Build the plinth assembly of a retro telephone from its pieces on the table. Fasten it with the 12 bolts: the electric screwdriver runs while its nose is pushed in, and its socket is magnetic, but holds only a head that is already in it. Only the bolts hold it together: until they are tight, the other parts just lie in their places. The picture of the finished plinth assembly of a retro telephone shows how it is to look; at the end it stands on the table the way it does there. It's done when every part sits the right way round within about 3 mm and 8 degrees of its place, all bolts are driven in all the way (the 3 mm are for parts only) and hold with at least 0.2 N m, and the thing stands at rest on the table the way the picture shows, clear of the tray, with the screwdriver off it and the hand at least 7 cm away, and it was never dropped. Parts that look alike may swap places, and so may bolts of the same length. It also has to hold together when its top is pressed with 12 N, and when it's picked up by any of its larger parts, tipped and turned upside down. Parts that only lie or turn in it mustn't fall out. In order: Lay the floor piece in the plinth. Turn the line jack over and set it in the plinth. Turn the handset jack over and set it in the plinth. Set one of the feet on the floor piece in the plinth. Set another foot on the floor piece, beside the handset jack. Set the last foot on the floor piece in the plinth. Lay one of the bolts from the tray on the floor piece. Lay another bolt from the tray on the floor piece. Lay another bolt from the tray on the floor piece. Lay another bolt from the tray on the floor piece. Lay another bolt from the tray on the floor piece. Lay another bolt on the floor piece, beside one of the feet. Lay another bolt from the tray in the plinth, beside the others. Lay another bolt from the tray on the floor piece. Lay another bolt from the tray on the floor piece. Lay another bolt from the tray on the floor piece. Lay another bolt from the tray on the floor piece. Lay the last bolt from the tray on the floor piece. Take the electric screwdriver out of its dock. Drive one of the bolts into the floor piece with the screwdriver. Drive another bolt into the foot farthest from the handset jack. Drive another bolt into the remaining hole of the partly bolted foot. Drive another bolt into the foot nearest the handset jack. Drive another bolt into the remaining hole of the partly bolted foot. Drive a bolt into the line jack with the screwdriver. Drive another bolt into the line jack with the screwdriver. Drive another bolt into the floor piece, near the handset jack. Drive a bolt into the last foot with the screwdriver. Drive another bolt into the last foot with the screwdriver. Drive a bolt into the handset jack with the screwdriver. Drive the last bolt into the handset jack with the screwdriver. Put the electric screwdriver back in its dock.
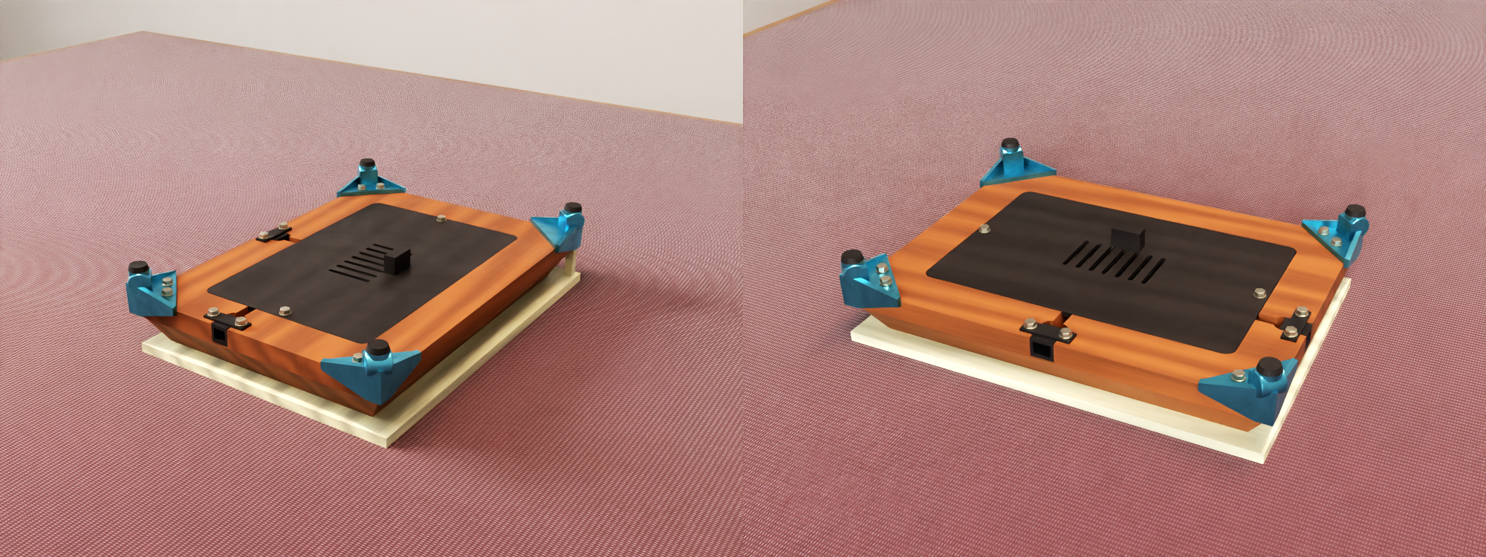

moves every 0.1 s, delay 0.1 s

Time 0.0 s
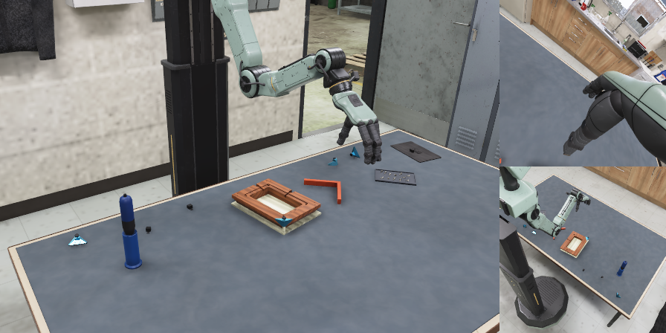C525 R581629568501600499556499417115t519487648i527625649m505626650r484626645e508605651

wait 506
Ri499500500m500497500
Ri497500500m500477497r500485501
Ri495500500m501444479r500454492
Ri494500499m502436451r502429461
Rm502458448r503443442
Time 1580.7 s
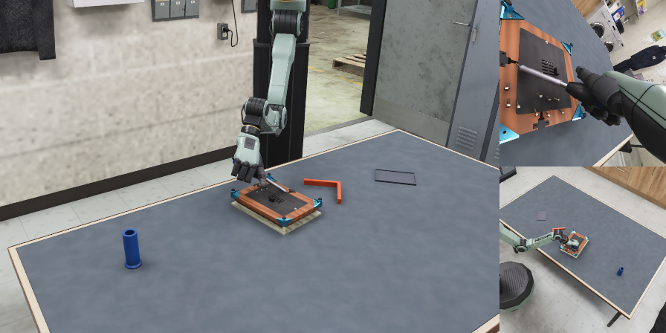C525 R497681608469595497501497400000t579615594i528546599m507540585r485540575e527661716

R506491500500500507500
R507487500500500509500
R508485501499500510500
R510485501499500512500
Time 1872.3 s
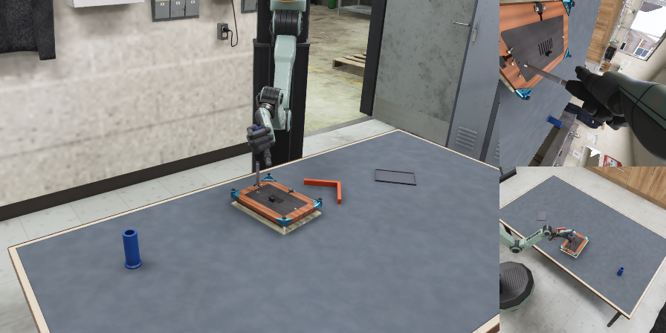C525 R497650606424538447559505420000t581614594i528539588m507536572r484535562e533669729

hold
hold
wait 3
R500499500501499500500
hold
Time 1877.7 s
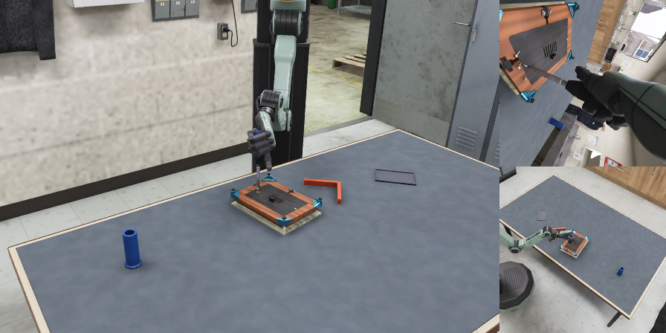C525 R498654606425538446560506420000t581614594i528539588m507536572r484535562e534670731

R500502500
hold
hold
hold
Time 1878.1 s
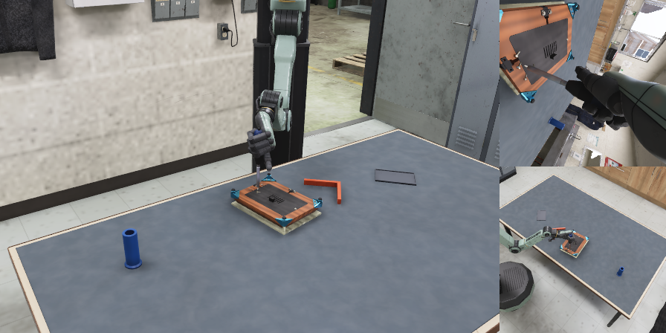C525 R498654606425538446560506420000t581615594i528539588m507536572r484535562e534670731

hold
hold
R500501500
hold
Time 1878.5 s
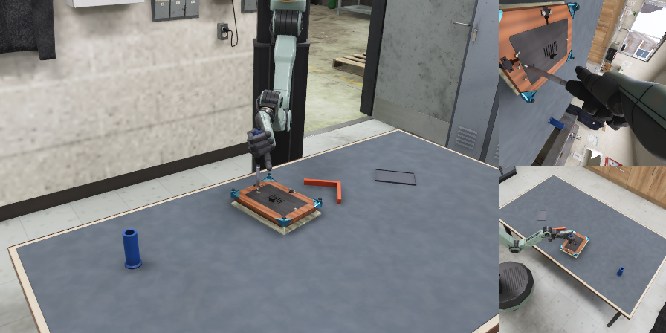C525 R498654606425538446560506420000t581614594i528539588m507536572r484535562e534670731

hold
R500501500
R500501499
hold
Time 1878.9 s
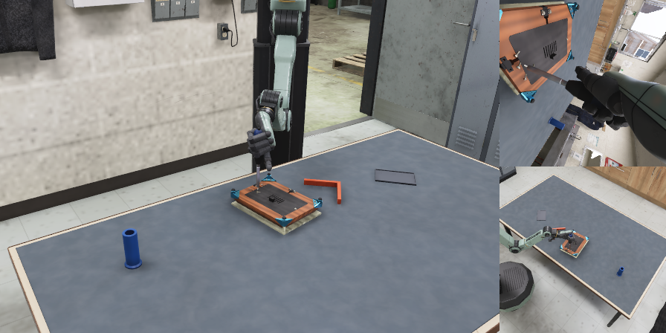C525 R498654606425538446560506420000t581614594i528539588m507536572r484535562e534670731

R500502500
hold
hold
R500502500
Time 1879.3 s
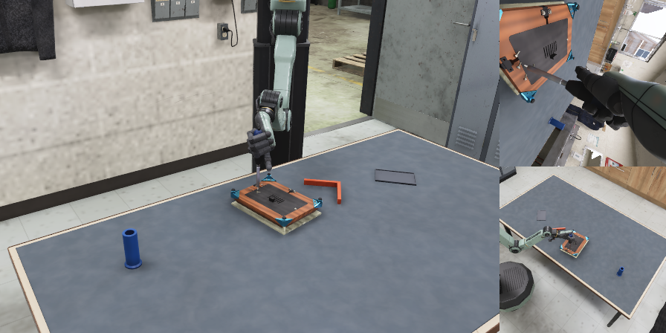C525 R498654606425538446560506420000t581614594i528539588m507536572r484535562e534670730

hold
hold
hold
hold
hold
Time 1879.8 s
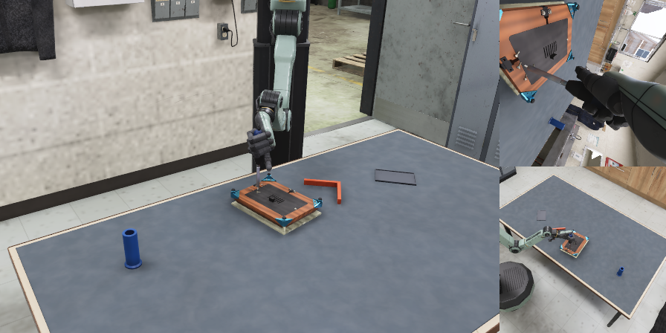C525 R498654606425538446560506420000t581614594i528539588m507536572r484535562e534670730

hold
R500501500
hold
R500501499
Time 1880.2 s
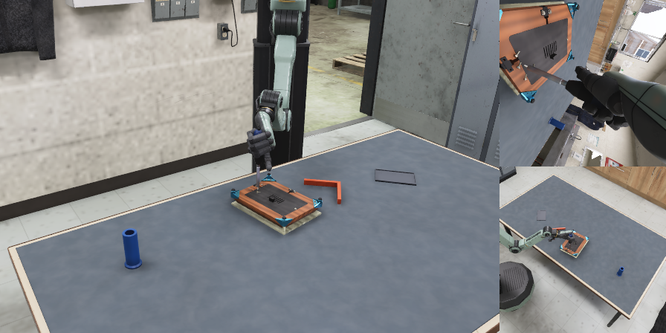C525 R498654606425539446560506420000t581615594i528539588m507536572r484535562e534670730

R499501499
hold
R499501499
hold
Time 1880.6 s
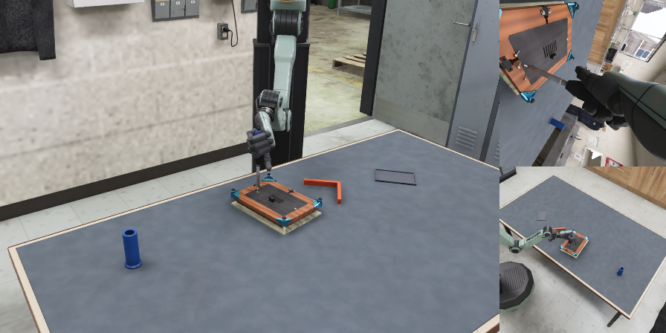C525 R497654606425539446560506420000t581615594i528539588m507536572r484535562e534670730

R499502500
R500499501
hold
hold
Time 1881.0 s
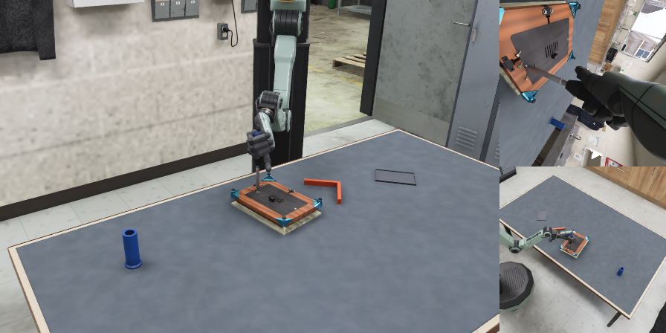C525 R497655606425538446560506420000t581614594i528539588m507536572r484535562e534670731

hold
hold
hold
R500500500
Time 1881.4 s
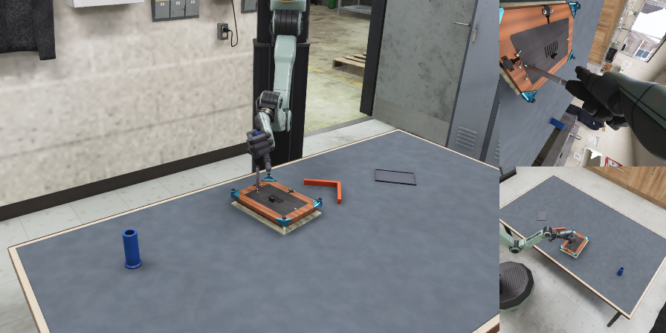C525 R497655606425538446560506420000t581614594i528539588m507536572r484535562e534670731

R500501500
R500502499
R500502499
R500502500
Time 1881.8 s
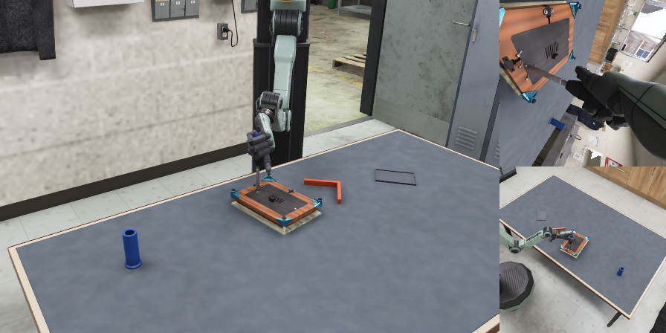C525 R497655606425538446560506420000t581614594i528539588m507536572r484535562e534670731

R500503500
R500504500
R500505499
R500505499
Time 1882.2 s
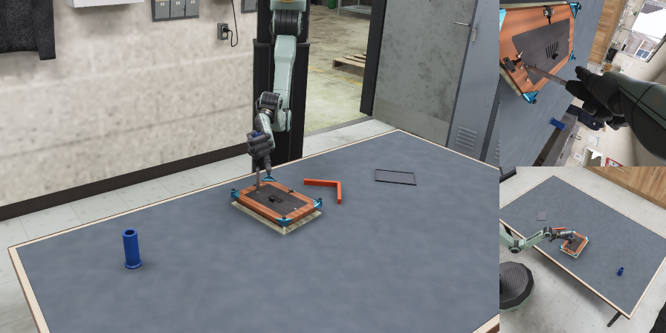C525 R497656606425538446560506420000t581614594i528539588m507536572r484535562e534670731

R500505500
R499505500
hold
hold
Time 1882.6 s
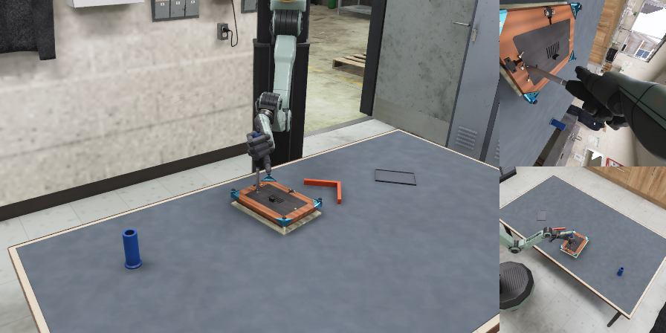C525 R497656606425539446560506420000t581614594i528539588m507536572r484535562e534670731

hold
hold
R500505500
hold
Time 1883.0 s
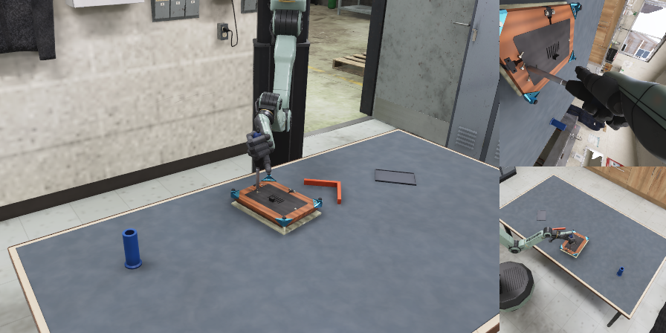C525 R497656606425539446560506420000t581614594i528539588m507536572r484535562e534670731

hold
R500505499
hold
hold
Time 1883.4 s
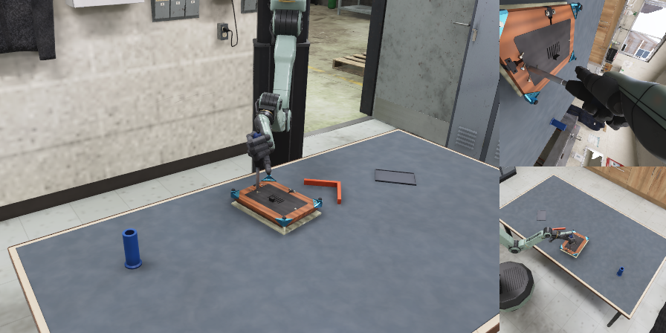C525 R497657606425539446560506420000t581614594i528539588m507536572r484535562e534670731

hold
hold
R500505500
hold
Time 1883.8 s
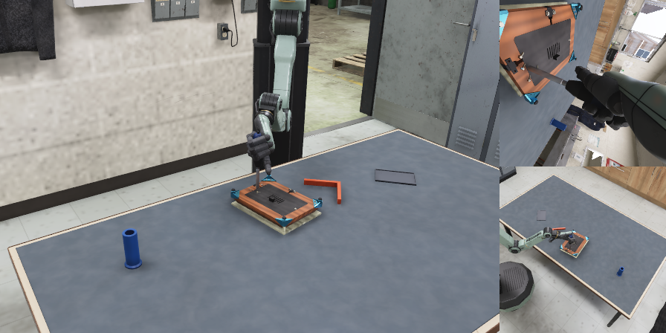C525 R497657606425539446560506420000t581614594i528539588m507536572r484535562e534670731

hold
R500505499
hold
hold
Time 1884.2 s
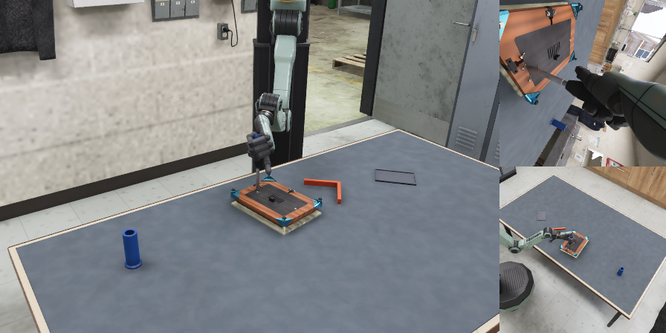C525 R497657606425539446560506420000t581614594i528539588m507536572r484535562e534670731

hold
hold
hold
hold
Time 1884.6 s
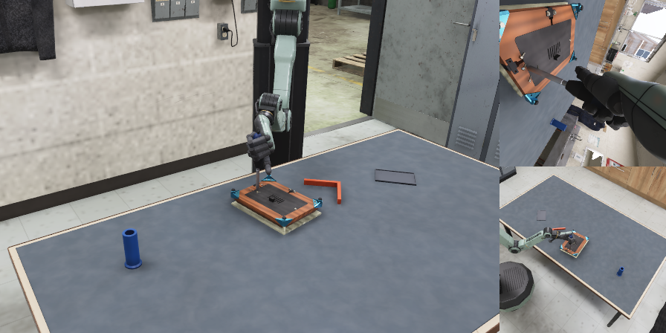C525 R497657606425539446560506420000t581614594i528539588m507536572r484535562e534670731

hold
hold
hold
hold
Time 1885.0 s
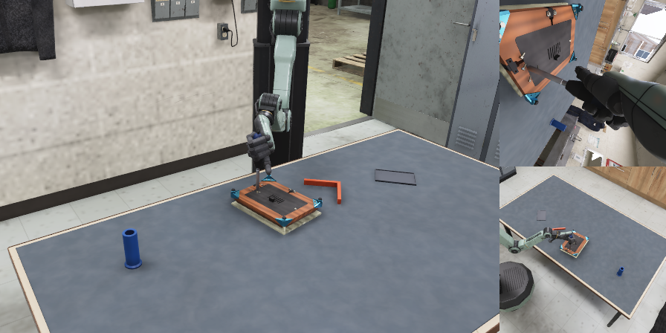C525 R497657606425539446561506421000t581614594i528539588m507536572r484535562e534670731

hold
hold
hold
hold
hold
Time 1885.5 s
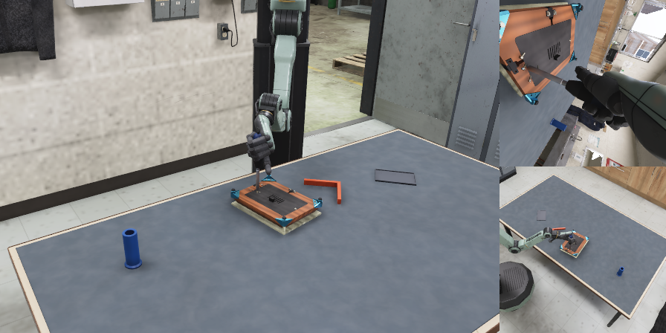C525 R497657606425539446560506420000t581614594i528539588m507536572r484535562e534670731

hold
hold
R500503500
R500501500
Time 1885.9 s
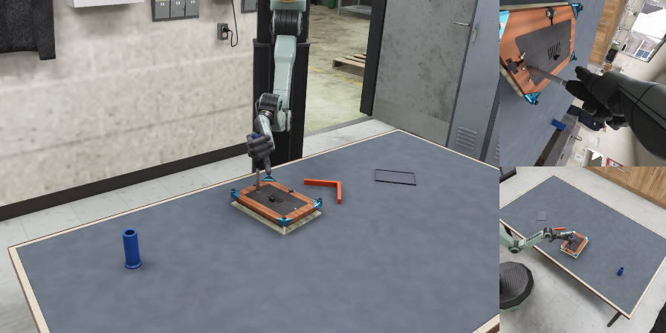C525 R497657606425539446560506420000t581614594i528539588m507536572r484535562e534670731

R500500500
R499499500499501500500
R496500502498501497500
R492501504496500493500
